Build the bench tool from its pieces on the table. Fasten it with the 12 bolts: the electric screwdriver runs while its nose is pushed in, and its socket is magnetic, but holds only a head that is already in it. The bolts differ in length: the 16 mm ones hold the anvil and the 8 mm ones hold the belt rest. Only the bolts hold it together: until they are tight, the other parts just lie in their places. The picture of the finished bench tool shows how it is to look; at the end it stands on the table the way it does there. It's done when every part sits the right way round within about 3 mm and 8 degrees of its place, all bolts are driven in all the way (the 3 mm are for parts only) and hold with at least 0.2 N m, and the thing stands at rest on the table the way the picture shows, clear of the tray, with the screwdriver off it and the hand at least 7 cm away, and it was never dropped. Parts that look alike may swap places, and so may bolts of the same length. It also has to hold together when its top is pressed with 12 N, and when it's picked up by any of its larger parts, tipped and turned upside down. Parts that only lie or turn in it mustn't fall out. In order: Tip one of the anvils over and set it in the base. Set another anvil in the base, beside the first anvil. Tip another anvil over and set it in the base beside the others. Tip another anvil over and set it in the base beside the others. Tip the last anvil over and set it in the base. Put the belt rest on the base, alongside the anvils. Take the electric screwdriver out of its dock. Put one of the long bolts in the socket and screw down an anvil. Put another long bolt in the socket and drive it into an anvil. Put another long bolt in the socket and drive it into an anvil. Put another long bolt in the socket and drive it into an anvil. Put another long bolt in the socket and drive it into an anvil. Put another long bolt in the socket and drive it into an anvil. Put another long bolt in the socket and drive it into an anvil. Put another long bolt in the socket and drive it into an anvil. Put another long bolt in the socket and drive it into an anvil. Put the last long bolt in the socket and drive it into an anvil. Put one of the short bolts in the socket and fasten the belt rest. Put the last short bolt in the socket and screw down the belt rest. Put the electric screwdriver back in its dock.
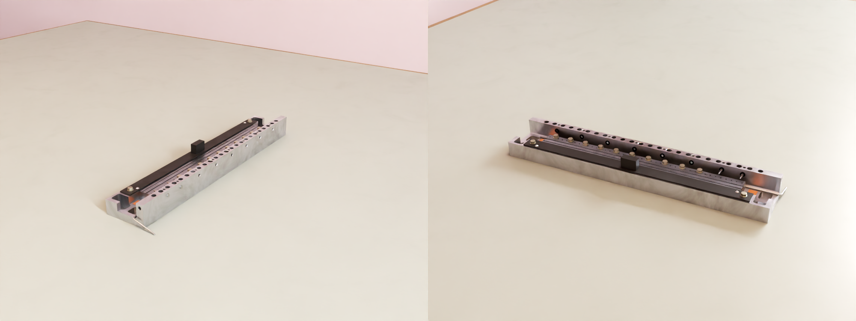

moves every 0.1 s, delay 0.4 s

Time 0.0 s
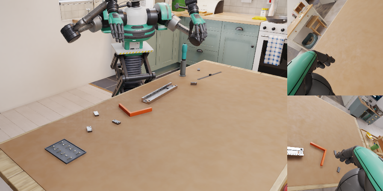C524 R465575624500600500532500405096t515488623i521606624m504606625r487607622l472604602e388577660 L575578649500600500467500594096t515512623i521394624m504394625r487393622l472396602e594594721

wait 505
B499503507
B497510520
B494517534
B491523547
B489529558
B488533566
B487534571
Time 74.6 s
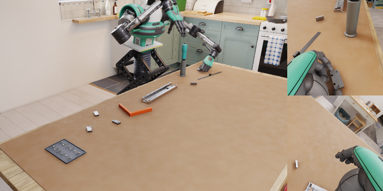C524 R550575661500600500574500433096t515488623i521606624m504606625r487607622l472604602e465577656 L606660736447584513524500597023t516480607i516427607m506457575r490460566l479461560e609602828

L500500500t500491498i501508497m500500497l501500497
Lm500500497r500500497
Lt501490498i502510497m500500497r500500497l501499498
Lm500500497l500500498
Lt501490497m500500497r500500497l500500498
Lm500500497l500500498
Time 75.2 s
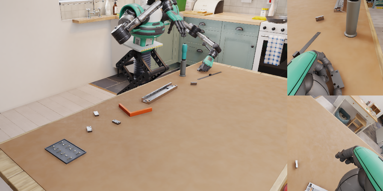C524 R550575661500600500574500433096t515488623i521606624m504606625r487607622l472604602e465577656 L606660736447584513524500597021t516479606i517429607m506457571r490460563l479461557e609602828

Lm500500497r500499497l500499498
Lm500500497l500499498
Lr500499498l500499498
Lm500499498r500499498
L500499500499500498500l500499499
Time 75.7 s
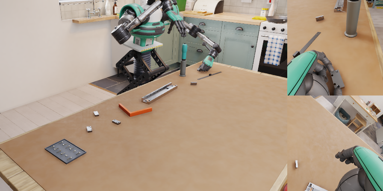C524 R550575661500600500574500433096t515488623i521606624m504606625r487607622l472604602e465577656 L606660736447584513524500597021t517479607i517429608m506456565r490459558l478459552e609602828

L500497500498500494500m500499499r499499499
L500496500497500489500r499498499
L499495500496500485500
L499495501496500483500
L499495501495500483500
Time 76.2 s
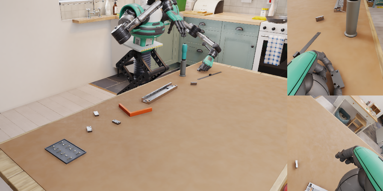C524 R550575661500600500574500433096t515488623i521606624m504606625r487607622l472604602e465577656 L606660736451586512524500597022t517479607i517429608m506455563r490458556l478458551e609602829

L499495501495500482500
L499496501495500482500
L499497500495500482500
L499498500496500482500
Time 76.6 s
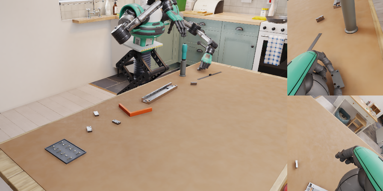C524 R550575661500600500574500433096t515488623i521606624m504606625r487607622l472604602e465577656 L607658736476597505524500597022t517479607i517429608m506455563r490457556l478458551e609597836

L499499500496500482500
L499499500495500482500
L500498501495500482500
L499498501495500482500
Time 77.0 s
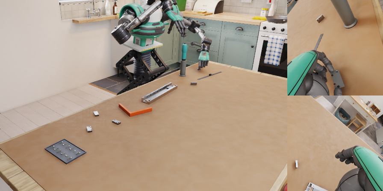C524 R550575661500600500574500433096t515488623i521606624m504606625r487607622l472604602e465577656 L607657736503600499524500597022t517479607i517429608m506455563r490457556l478458551e608594841

L499499500496500482500
L500500500496500481500
L500500500495500481500
L499500500495500482500
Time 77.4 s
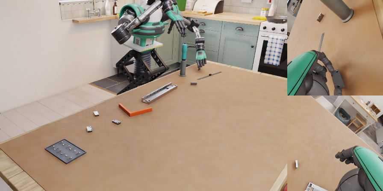C524 R550575661500600500574500433096t515488623i521606624m504606625r487607622l472604602e465577656 L608657736530595492524501597022t517479607i517429608m506455563r490457556l478458551e607593845

L498500500496500482500
L499501500496500482500
L500501500496500484500
L500500500497500488500
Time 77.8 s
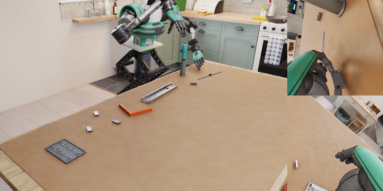C524 R550575661500600500574500433096t515488623i521606624m504606625r487607622l472604602e465577656 L609657736551585487524501597022t517479607i517429608m506455563r490457556l478458551e603597847

L500500500498500492500
hold
L499500500
hold
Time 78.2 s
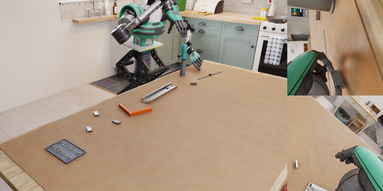C524 R550575661500600500574500433096t515488623i521606624m504606625r487607622l472604602e465577656 L609656735570570482524500597022t517479607i517429608m506455563r490457556l478458551e599602848

hold
Li501510496
hold
hold
hold
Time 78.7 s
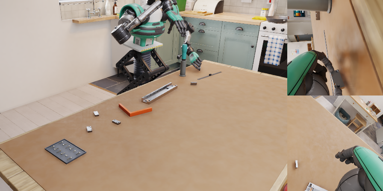C524 R550575661500600500574500433096t515488623i521606624m504606625r487607622l472604602e465577656 L609656735571568482524500597022t517479607i517429608m506455563r490457556l478458551e598603848

L500500500
L500501500
L500502500
L500503501
L500503500
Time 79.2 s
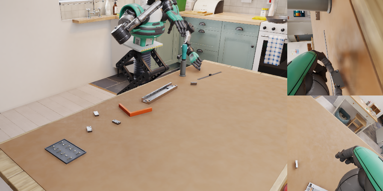C524 R550575661500600500574500433096t515488623i521606624m504606625r487607622l472604602e465577656 L609656735571568482524500597022t517479607i517429607m506455563r490457556l478458551e598603848

L500503500
L500499500
hold
L501499500
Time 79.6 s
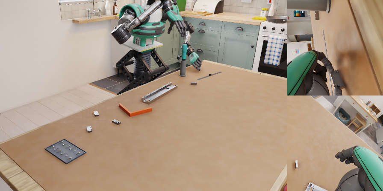C524 R550575661500600500574500433096t515488623i521606624m504606625r487607622l472604602e465577656 L609657735571568482524501597022t517479606i517429607m506455563r490457556l478458551e598603848

hold
hold
hold
hold
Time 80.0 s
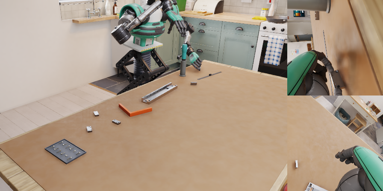C524 R550575661500600500574500433096t515488623i521606624m504606625r487607622l472604602e465577656 L609657735571568482524500597022t517479607i517429607m506455563r490457556l478458551e598603848

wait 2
Lt501493499i501507498
Lt500498500i500502500
Lt500501500i500499500
Lt500502500i500499500
Lt500502500i500498500
Lt498503500i500498500
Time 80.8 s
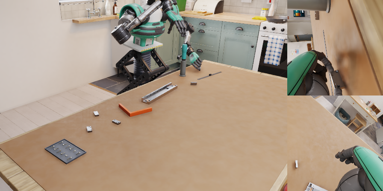C524 R550575661500600500574500433096t515488623i521606624m504606625r487607622l472604602e465577656 L609657735571568482524500597022t517479607i517429607m506455563r490457556l478458551e598603848

Lt499504500i500496499
Lt500502500m500501503r500502502l500501502
Lt500501500i499498500m500501507r500501504
Lm500502507r501503504l501502505
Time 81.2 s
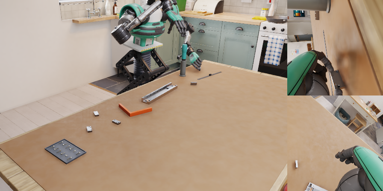C524 R550575661500600500574500433096t515488623i521606624m504606625r487607622l472604602e465577656 L609657735571568482524500597025t517481607i517426608m506455563r490457556l478458551e598603848

Lm500500506r500501505l501501503
Lm500500504r500500504
Lm500499503r500500504l501501503
Lr500501503
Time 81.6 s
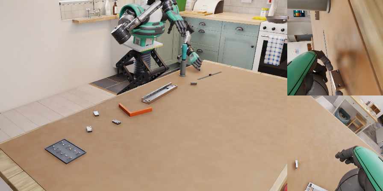C524 R550575661500600500574500433096t515488623i521606624m504606625r487607622l472604602e465577656 L609657735571568482524500597029t516484607i516423607m506457569r490459559l478460554e598603848

Lm500500501r500500502
Lr500500501l500500502
Lr500500501
hold
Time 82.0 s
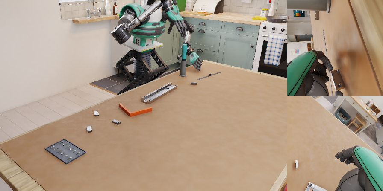C524 R550575661500600500574500433096t515488623i521606624m504606625r487607622l472604602e465577656 L609657735571568482524500597029t516484607i516423608m506456574r490460565l479461558e598603848

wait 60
L500494500
L500484500
L501477499501500503500
L500477499503500509500
L500482500504500514500
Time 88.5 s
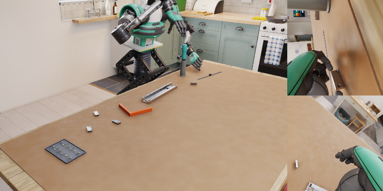C524 R550575661500600500574500433096t515488623i521606624m504606625r487607622l472604602e465577656 L609656735571568482524500597029t516484607i516423608m506457574r490460566l479461560e598603848

L500491500504500517500
L501498500504500518500
L501501500504500518500
L501501500504500518500
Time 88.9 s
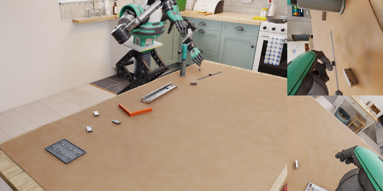C524 R550575661500600500574500433096t515488623i521606624m504606625r487607622l472604602e465577656 L609647735560579485524500597029t516484607i516423608m506457574r490460566l479461560e602597848

L501501500505500518500
L502501500505500518500
L502501499504500518500
L501502499504500518500
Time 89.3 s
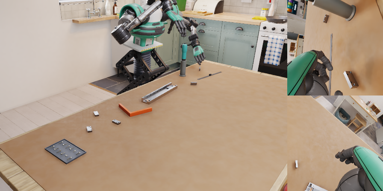C524 R550575661500600500574500433096t515488623i521606624m504606625r487607622l472604602e465577656 L609648736537592491524500597029t516484607i516423608m506457574r490460566l479461560e606593846

L501503499505500518500
L501502500505500518500
L501502500504500518500
L501502500504500517500
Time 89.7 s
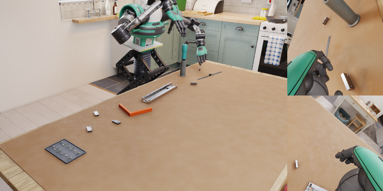C524 R550575661500600500574500433096t515488623i521606624m504606625r487607622l472604602e465577656 L608649735511599497524500597029t516484607i516423608m506457574r490460566l479461560e608592844

L500503501505500517500
L501503501505500518500
L501503499504500518500
L501503499504500517500
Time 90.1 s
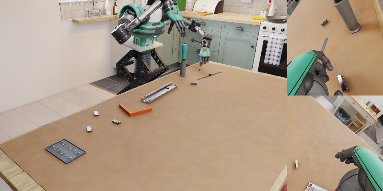C524 R550575661500600500574500433096t515488623i521606624m504606625r487607622l472604602e465577656 L608650736488599503524500597029t516484607i516423608m506457574r490460566l479461560e609594839

L501503500505499517500
L501503500504499514500
L501502500502500510500
L500501500501501506500
